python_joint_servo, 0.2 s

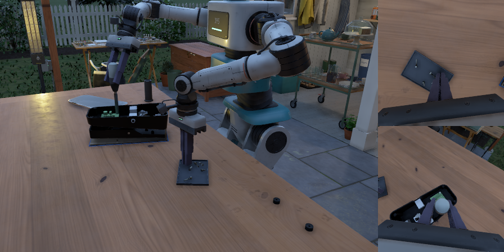R joints 100 25 -96 94 -98 62 -145, 566 0 986, 39 31 -87, 62 -79 0, 37. L joints 78 70 -101 115 -104 71 -111, 375 331 782, 0 0 -100, 37 -93 0, 3. Torso joints 347. Base. Camera 646 1205 1282, -28 -88 -38, -95 30 0
right.servo_j([1.741, 0.429, -1.670, 1.635, -1.703, 1.085, -2.535])
right.gripper.move(0.037)
left.servo_j([1.354, 1.226, -1.765, 2.007, -1.818, 1.241, -1.935])
left.gripper.move(0.003)
torso.move(0.347)
base.move(0.000, 0.000, 0.000)

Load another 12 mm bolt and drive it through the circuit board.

right.servo_j([1.735, 0.429, -1.677, 1.637, -1.711, 1.080, -2.531])
right.gripper.move(0.027)
left.servo_j([1.377, 1.238, -1.747, 2.028, -1.793, 1.276, -1.938])
left.gripper.move(0.000)
